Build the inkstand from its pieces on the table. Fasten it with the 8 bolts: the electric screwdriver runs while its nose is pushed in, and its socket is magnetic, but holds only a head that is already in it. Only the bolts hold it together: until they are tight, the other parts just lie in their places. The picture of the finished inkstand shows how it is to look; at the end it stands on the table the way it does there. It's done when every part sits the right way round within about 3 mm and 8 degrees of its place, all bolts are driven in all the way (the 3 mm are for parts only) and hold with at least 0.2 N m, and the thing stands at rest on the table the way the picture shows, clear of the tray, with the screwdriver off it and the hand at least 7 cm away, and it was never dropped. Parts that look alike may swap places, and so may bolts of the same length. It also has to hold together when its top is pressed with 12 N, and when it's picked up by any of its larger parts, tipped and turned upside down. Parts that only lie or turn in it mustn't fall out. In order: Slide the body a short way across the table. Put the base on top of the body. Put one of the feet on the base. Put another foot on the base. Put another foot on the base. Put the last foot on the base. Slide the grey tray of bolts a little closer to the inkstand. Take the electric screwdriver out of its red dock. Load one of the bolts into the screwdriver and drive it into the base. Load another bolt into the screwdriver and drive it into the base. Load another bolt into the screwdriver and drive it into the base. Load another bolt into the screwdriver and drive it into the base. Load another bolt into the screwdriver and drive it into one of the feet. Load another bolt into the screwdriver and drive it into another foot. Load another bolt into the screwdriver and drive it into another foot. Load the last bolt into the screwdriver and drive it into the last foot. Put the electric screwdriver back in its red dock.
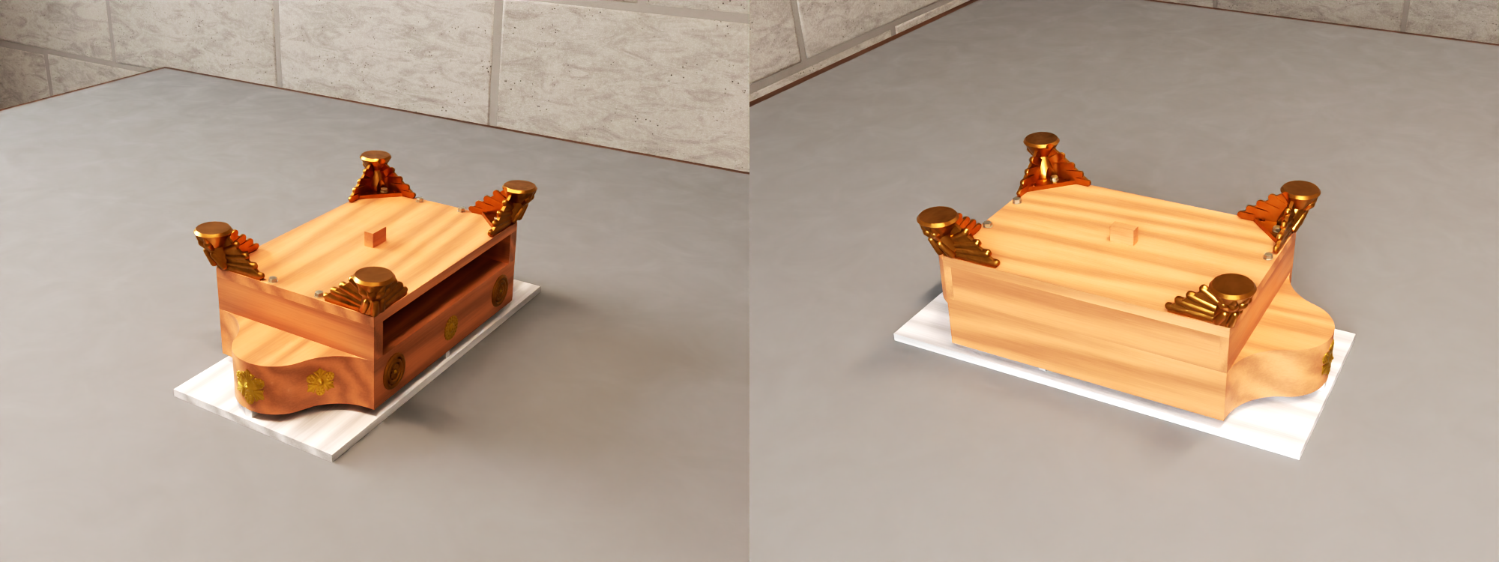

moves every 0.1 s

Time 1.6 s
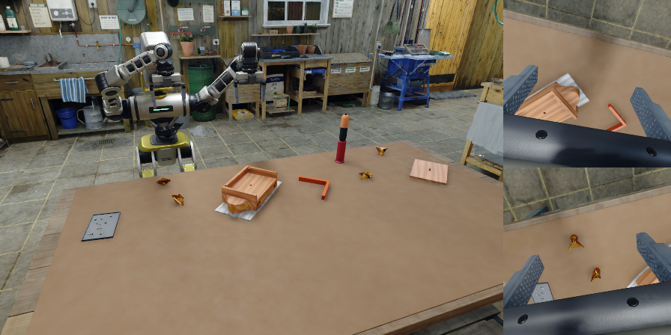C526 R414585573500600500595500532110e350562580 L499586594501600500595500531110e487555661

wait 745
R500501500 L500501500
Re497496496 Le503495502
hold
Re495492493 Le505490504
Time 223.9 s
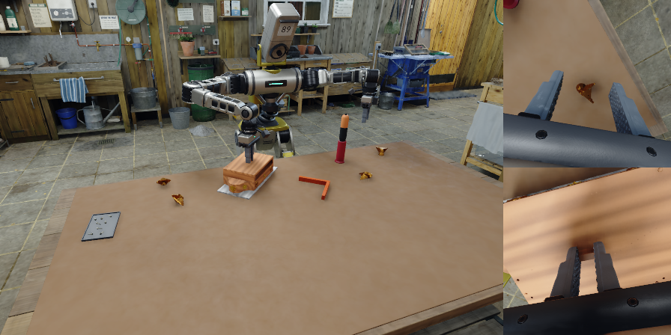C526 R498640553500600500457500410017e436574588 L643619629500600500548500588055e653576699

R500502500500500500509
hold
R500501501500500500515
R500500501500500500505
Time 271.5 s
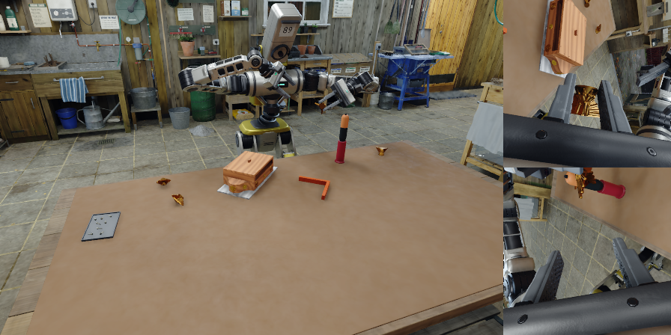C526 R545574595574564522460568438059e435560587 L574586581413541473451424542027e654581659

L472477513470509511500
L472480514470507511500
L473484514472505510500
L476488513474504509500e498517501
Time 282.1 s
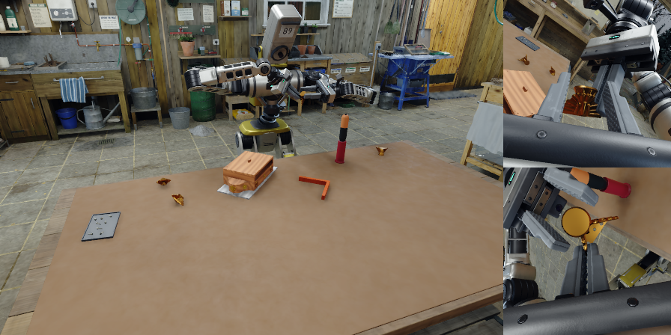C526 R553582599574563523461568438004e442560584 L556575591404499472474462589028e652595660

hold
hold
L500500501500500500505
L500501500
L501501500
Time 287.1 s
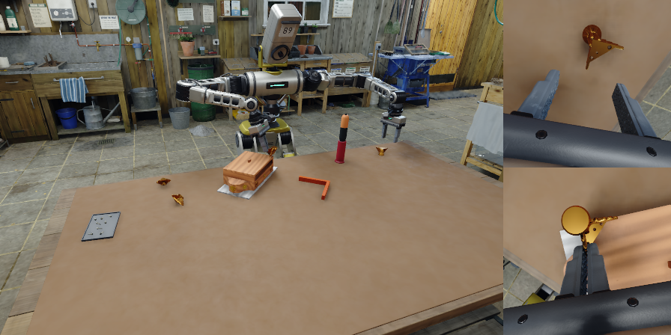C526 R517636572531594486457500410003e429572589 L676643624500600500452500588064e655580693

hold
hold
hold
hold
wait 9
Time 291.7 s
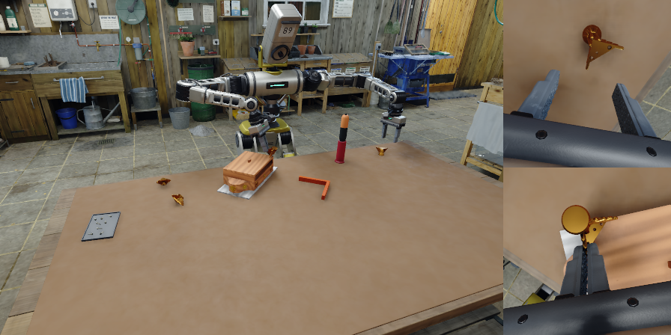C526 R517636572531594486457500410003e429572589 L676643624500600500452500588064e655580693

hold
hold
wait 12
R500500500499500500500
R500501500498500499500
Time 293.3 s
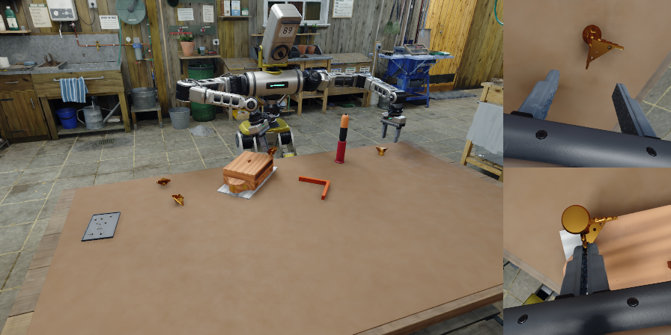C526 R517636572531594485457499410003e429572589 L676643624500600500452500588064e655580693

R500502500498500498500
R499504499498500497500
R499504499498500497500
R500504500498500497500
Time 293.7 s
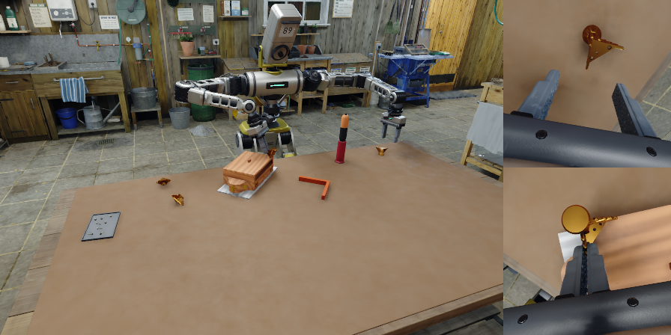C526 R517638572535592482457499410003e427574591 L676643624500600500452500588064e655580693

R500503500
R500503500499500499500
R501502501
hold
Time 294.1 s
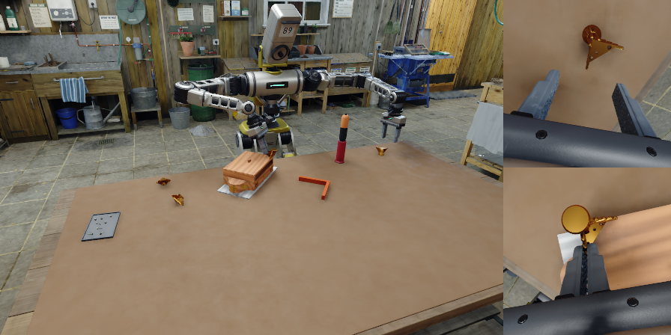C526 R517639572536591480457498410003e427574591 L676643624500600500452500588064e655580693

hold
R500501501
R499501501
R499501500
R499501499
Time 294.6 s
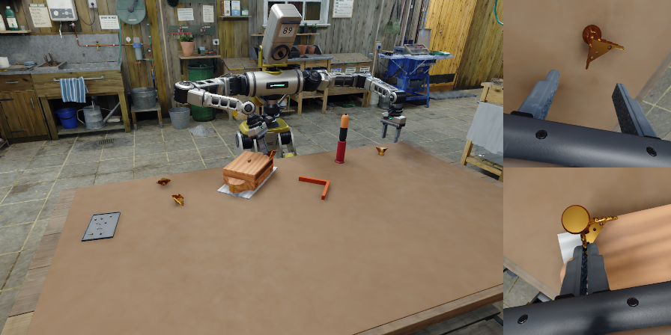C526 R517639572537591480457498410003e427575591 L676643624500600500452500588064e655580693

R501501499
hold
R501501500 L500500499
R500502501
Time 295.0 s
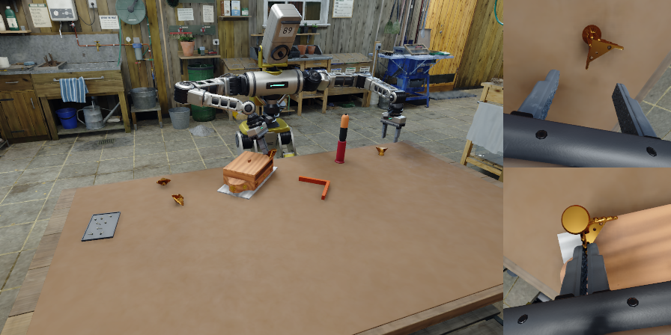C526 R517639572536591481457498410003e427575591 L676643624500600500452500588064e655580692

R499502501
hold
R499503500
hold
R500504501
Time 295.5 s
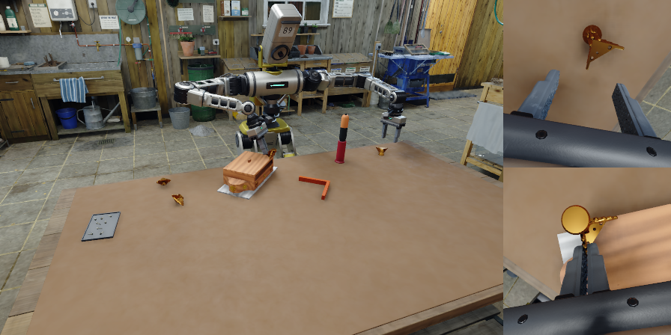C526 R517639572537591480457498410003e426575592 L676643624500600500452500588064e655580692

L500500500
hold
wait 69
R500503500
hold
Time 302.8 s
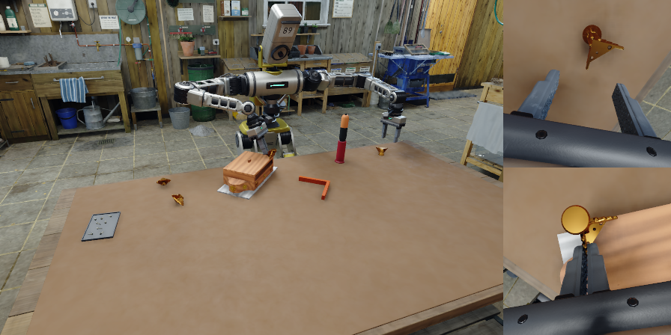C526 R517639572537591480457498410003e426575592 L676643624500600500452500588064e655580692

R500502500501500501514
R500501500501500501505
R500500500
hold
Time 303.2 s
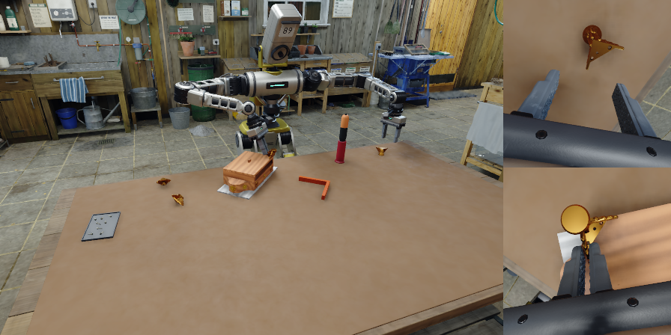C526 R517639572536591481457498410007e427575591 L676643624500600500452500588064e655580692

R500500500500500500505
R500499500
R499497501500500500506
R498493502
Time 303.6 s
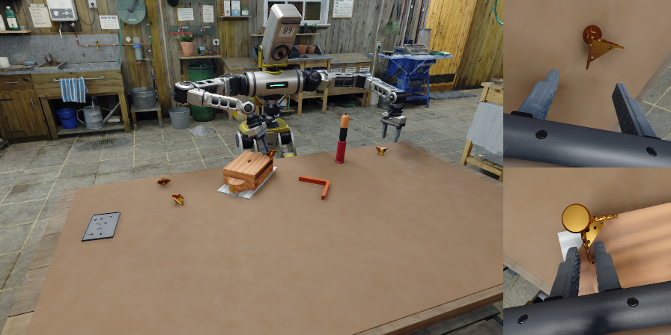C526 R517639572536591481457498410018e426575591 L676643624500600500452500588064e655580692

R497490503500500500513
R496485503
R495480502500500500517
R496480501
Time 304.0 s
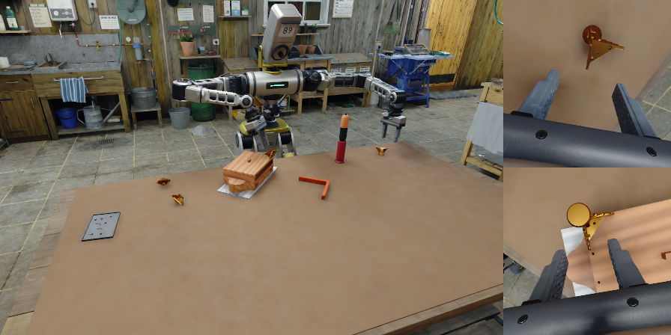C526 R515631573536591481457498410048e424573594 L676643624500600500452500588064e655580692

R498483501500500500508
R499487500
R500492500
R500496500e501495500
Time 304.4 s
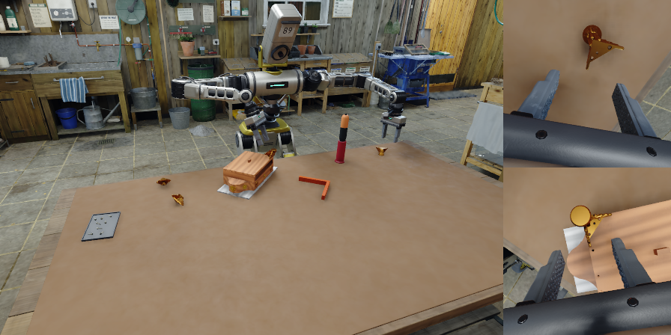C526 R514626574536591481457498410056e423571595 L676643624500600500452500588064e655580692

R501498500
hold
hold
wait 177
L500500500500500500495
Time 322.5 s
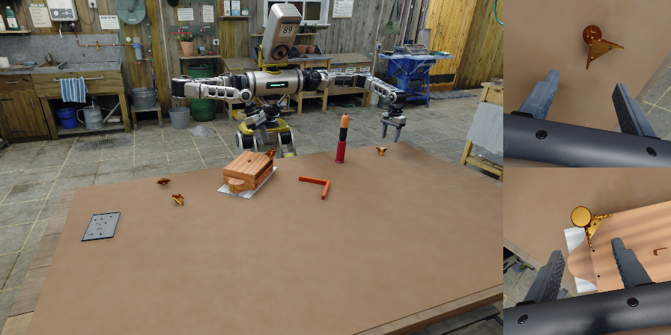C526 R514626574536591481457498410056e423570595 L676643624500600500452500588064e655580692

L500502500
L500504500500500500481
L500507500
L500511500500501500484
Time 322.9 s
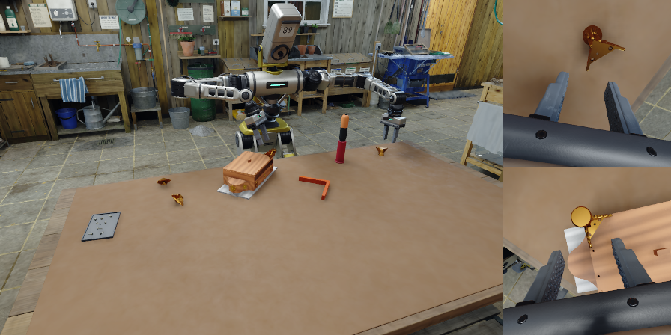C526 R514626574536591481457498410056e423570595 L676644624500600500452500588043e655580692

L500514500
L500515500500501500492
L500515500
L500516500500500500497
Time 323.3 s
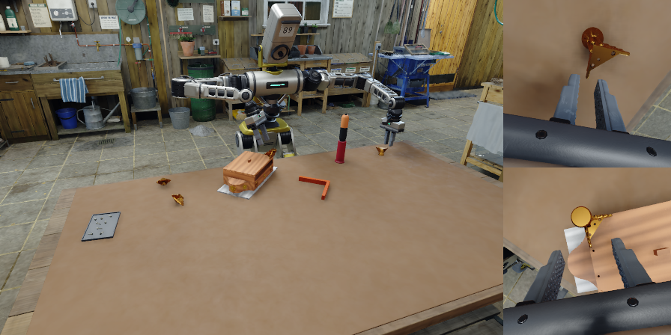C526 R514626574536591481457498410056e423570595 L676651624500600500453500588019e655582691

L500514500
L500510500
L500507500
L500506500
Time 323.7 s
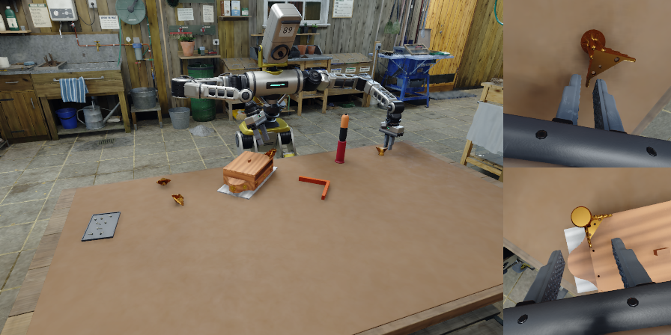C526 R514626574536591481457498410056e423570595 L676656624500600500453500588016e655583691

hold
L500501500500500500503
hold
hold
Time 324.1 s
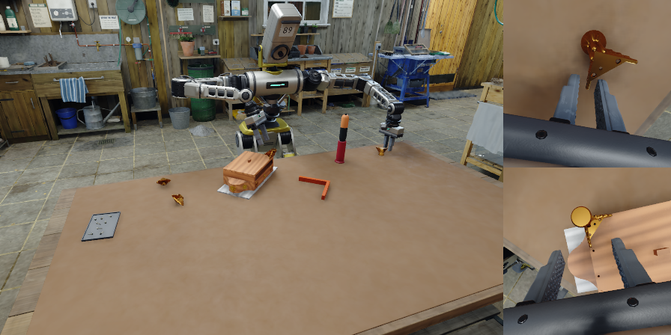C526 R514626574536591481457498410056e423570595 L676657624500600500453500588019e655583690

L500500500500500500496
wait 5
L500500500500500500485
hold
hold
hold
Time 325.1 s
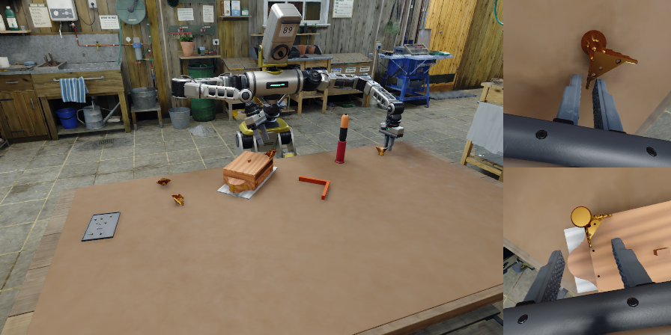C526 R514626574536591481457498410056e423570595 L676657624500600500453500588015e655583690

hold
hold
hold
hold
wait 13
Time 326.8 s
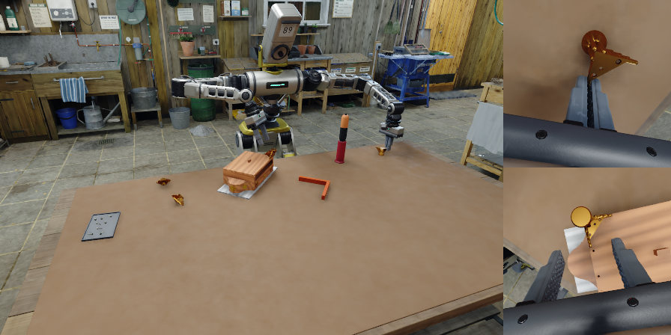C526 R514626574536591481457498410056e423570595 L676657624500600500453500588003e655583690

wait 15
R501499500500499500500 L500498500
R503497501499495499500 L500494500
R507493502498490497500 L500487500
R511490503496483496500 L499478500
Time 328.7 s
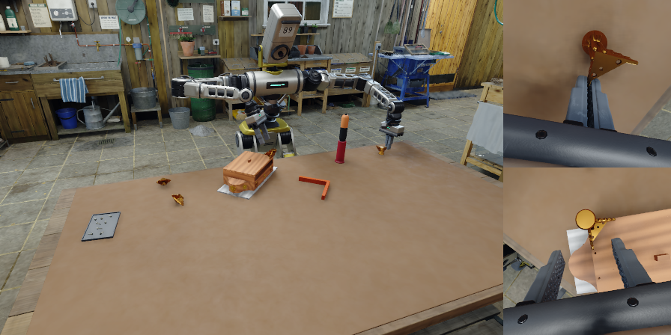C526 R516625574539590482464497407056e423570595 L676654624500600500453500588003e655583691

R516487503494477495500 L496470500500498501500
R519484504493473493500 L491466498500494504500
R521482505492471492504 L483463496500490507500
R522482504490471491500 L474461493500485510500
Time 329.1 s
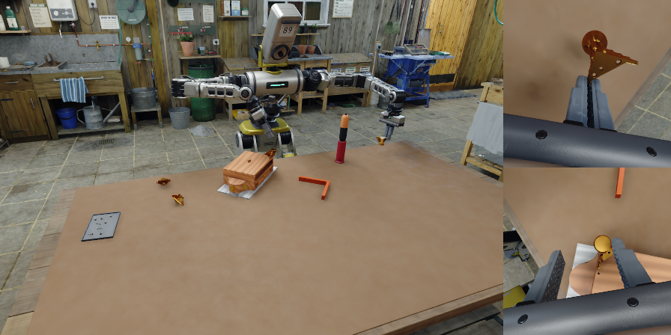C526 R523619575551585490495491401056e424570594 L673642624496600500448498585003e655580692

R523482504489471490497 L467461492501480513500
R523481504488471489500e505500495 L465461491502478515500
R522480503487472488500 L464461491503477517500
R522480503486474487500 L462463492504476518500
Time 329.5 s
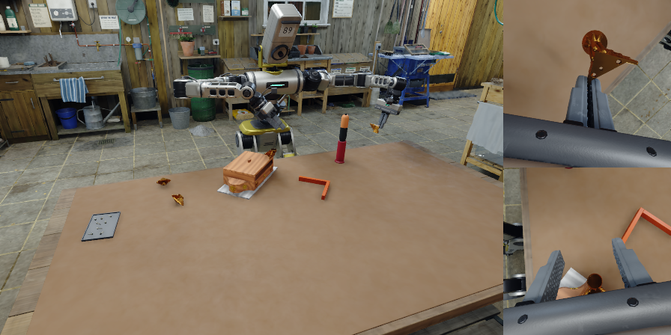C526 R534610577567575502538469413057e426571592 L658623620475597498425482563003e655580691

R522481504485475486500 L460464492506475518500
R521480504484475486500 L458465491508475519500
R521480504483476485505 L458466490510476519500
R520481505482477484500 L457468491512477520500e501499493
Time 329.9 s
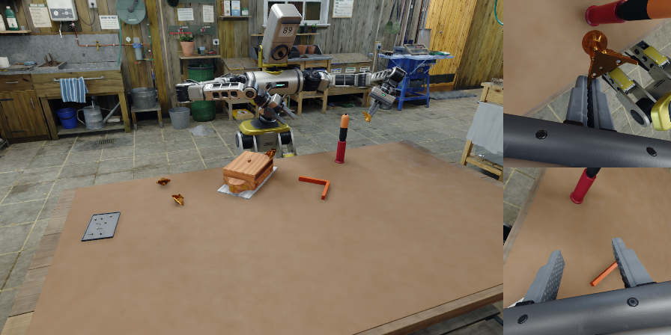C526 R543601579578561513556441441057e430575588 L640608616451587494416455529003e656581688

R519481506481478483500 L457469492513478520500
R519479506481480483500 L458469492514478520500
R520479506481481482506 L459470491516479520500
R521479505480482481500 L458470491517481521500
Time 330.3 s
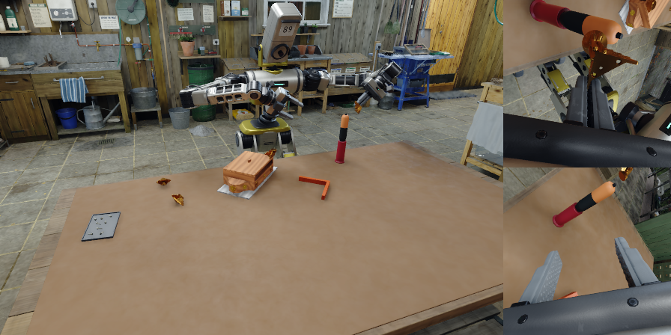C526 R550593581585548522552419474063e435580585 L624596613433573492427432496003e656580685

R520480504480483481497 L456471491518482521500
R520480503479485480500 L457472491519483521500
R521480504479486479500 L458475490520485521500
R521480504479487478500 L459477489521487521500e500502491
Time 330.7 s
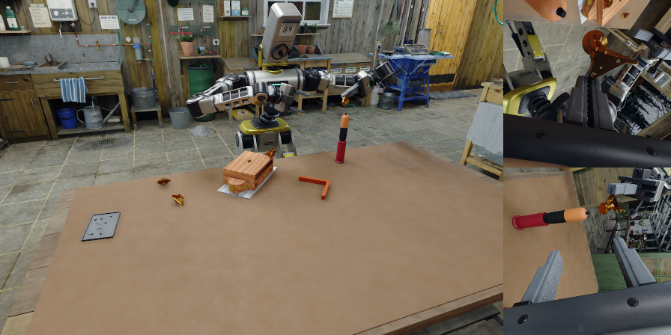C526 R560583583590528533524404516060e444589581 L603583609414550490460420455003e656582682

R520480504480489479500 L460479488522488521500
R517482504482491480500 L461479490523490521500
R514485503485493483500 L462481492523492521500
R510489502489496488500 L464486492521493519500
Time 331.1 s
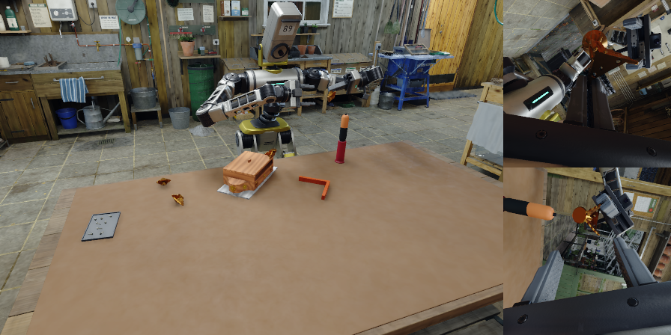C526 R568576584591512541492410543060e454597580 L586574605404525489491433426003e656584677

R506493502493498493500e512513498 L470490492518495516500
R502497501497499497500 L480494494513497512500e500502493
R501500500 L489497496508498507500
R500499500
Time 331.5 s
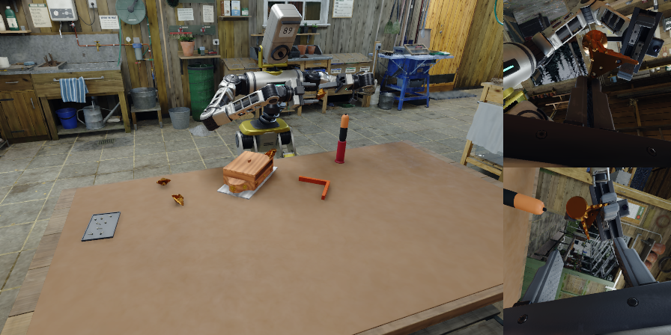C526 R569574585590508542486414548060e457600579 L576571602401510487506450414003e656585674

L499501500
L500500499500500500500
hold
L500500500
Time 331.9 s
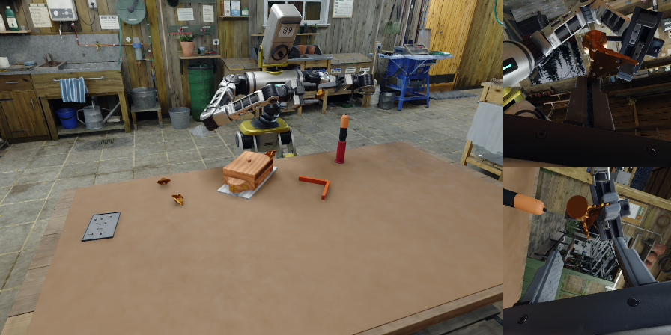C526 R569574585590508542486413548060e457600579 L576571602401509487506450413003e656585674

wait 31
R500500500500500500495
R501500501e503504500
R502500502500500500484
R504500504499499500500
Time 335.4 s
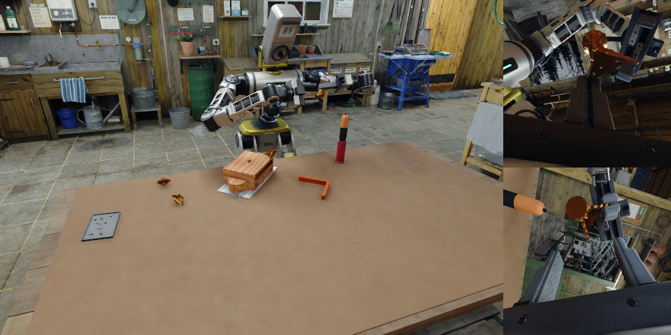C526 R570574585590509542486413548059e458602579 L576571602401510487506450413003e656586674

R506500505499499500470
R508502506
R509502506499500499490
R510501507
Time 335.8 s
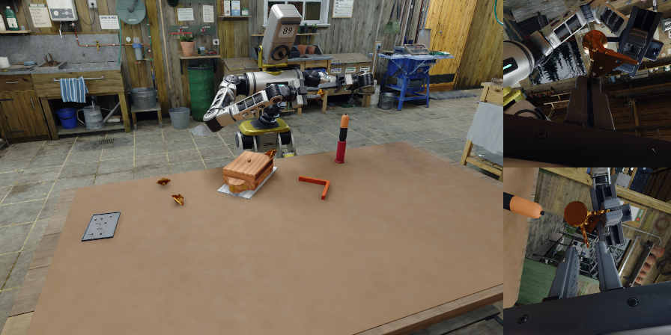C526 R574575588590508543485414549020e460602579 L576571602401510487506450413003e656586674

R511502506499499500496
R511502505
R510502505
R508501505
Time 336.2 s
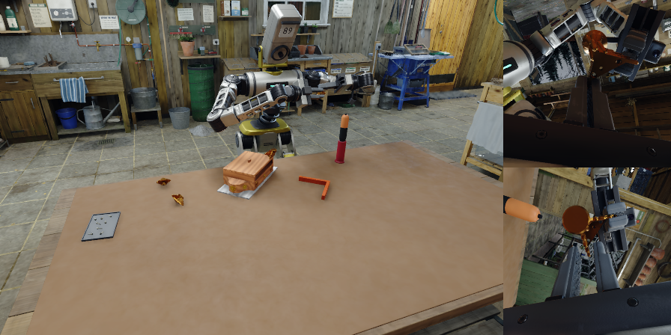C526 R578575590590509543484415550016e464602578 L576571602401510487506450413003e656586674

R507501504
R505501502
R502501501500500500503
hold
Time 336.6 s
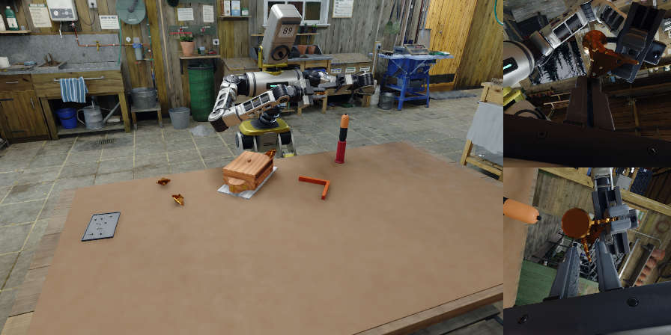C526 R580576591590509543484415550019e466601578 L576571602401510487506450413003e656586674

R500500500500500500495
hold
hold
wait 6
R500500500500500500486
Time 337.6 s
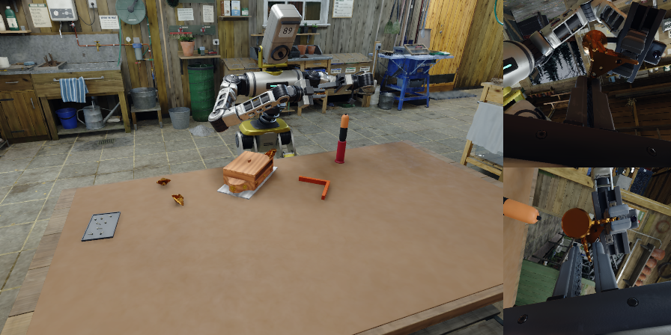C526 R580576591590509543484415550014e466601578 L576571602401510487506450413003e656586674

hold
hold
hold
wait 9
L500500500500500500514
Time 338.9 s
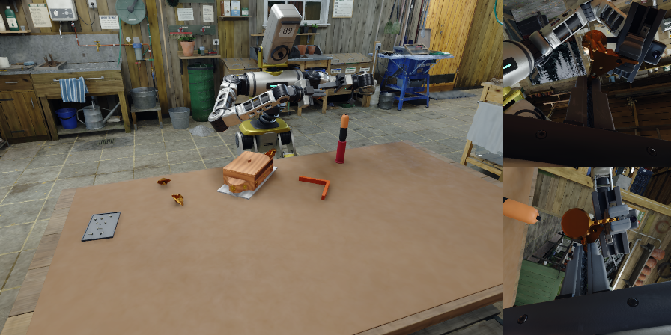C526 R580576591590509544484415550003e466602578 L576571602401509487507450413003e656586674

L500500500500500500505
L500500500500500500495
L501500500
L503500499500500500509
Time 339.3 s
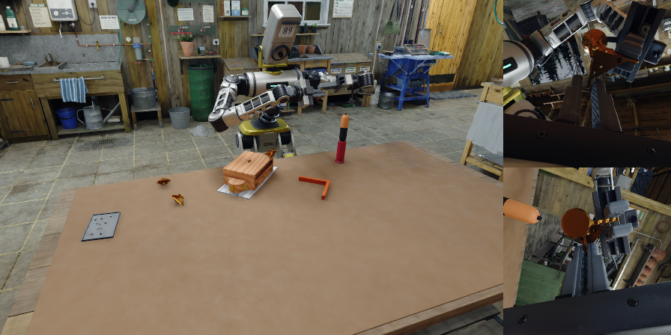C526 R580576591590509543485415550003e466601578 L576571602401509487507450413012e656586674

L509499500
R499500500 L517499501
R496502500502500502500 L524498503
R491505499503500506500 L527497503
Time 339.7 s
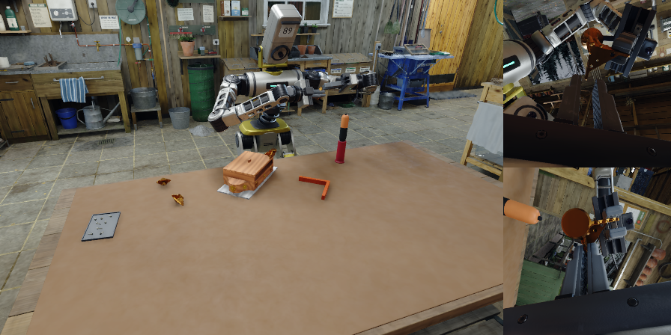C526 R579576591590510543486414549003e465601578 L583570603401509487507450413015e656585676

R482509497505500510500 L522498503
R474514496507501514500 L514499502
R467520494510501520500 L506499501
R461523494512502524500
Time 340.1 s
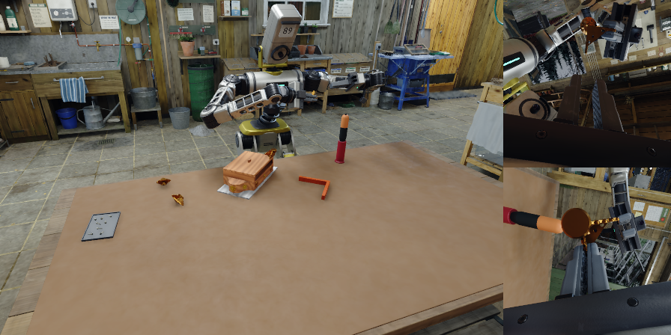C526 R569582589586524544505408540003e456597578 L589570603401509487507451413015e656584679

R457524493513503526500
R454525492512505527500e469479508 L500500500
R452527491511506528500
R451528491511507528500
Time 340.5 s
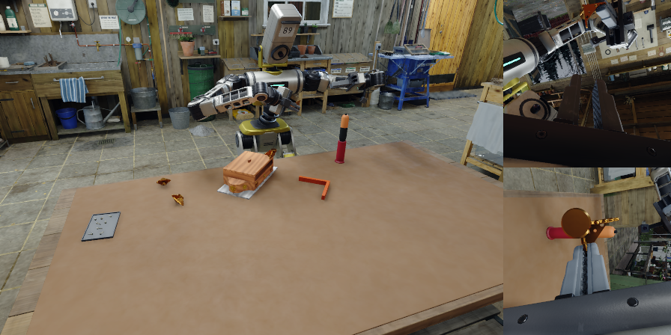C526 R549593586576548545543412521003e442589582 L589569603401509487507450413015e656584679

R451528491510509528500
R452527491509511528500
R451527491508512528500e479486512
R451527491507513528500
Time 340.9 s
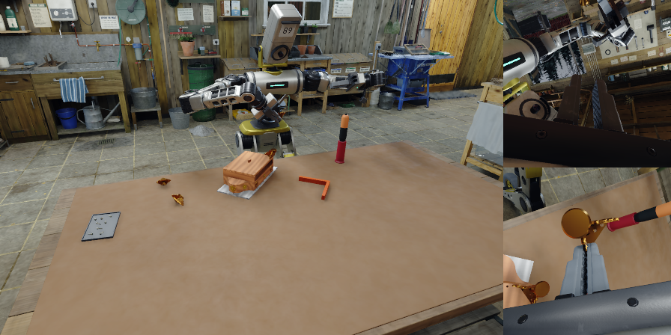C526 R531604583561567543573432503003e432584587 L589570603401509487507451413015e656584679

R452525492505514527500
R454524493504514527500
R454524493502515526500
R455524493501516525500
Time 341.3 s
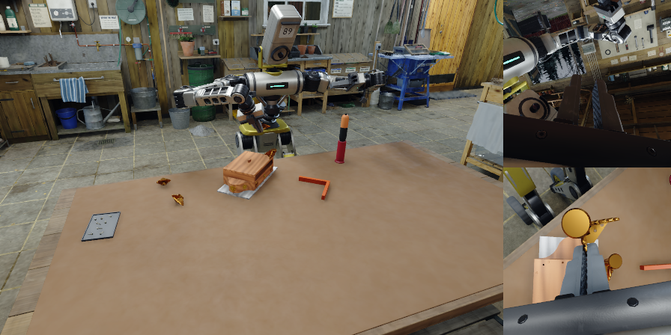C526 R510615579539584538592466481003e425581592 L589570603401509487507451413015e656585679

R458524493500515522500e488495511
R464525494500512518500
R473525495499509513500
R482525497499506509500
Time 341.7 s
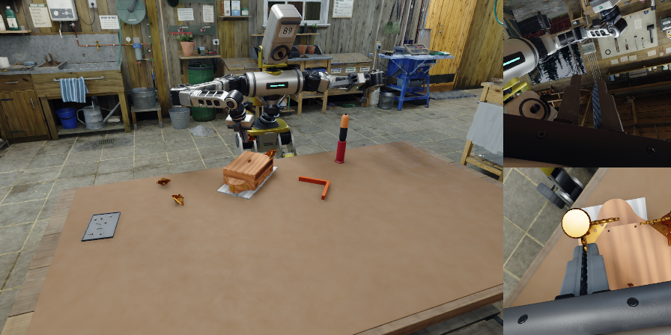C526 R492627577518593532592496460003e421580597 L589570603401509487507450413015e656584679

R491522499500503505500
R497518500
R499513499
R500508499
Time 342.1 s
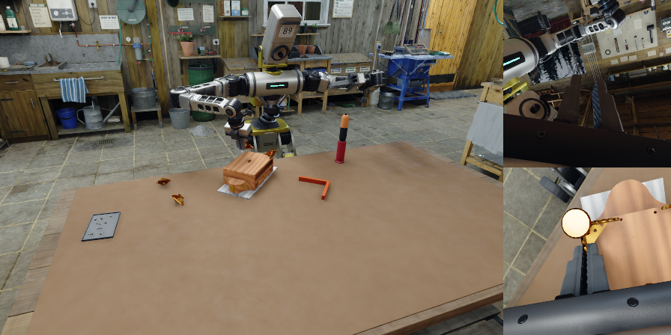C526 R490635576514594531591500458003e420582597 L589570603401509487507451413015e656584679

R500503499
hold
R500500500
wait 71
R500501501
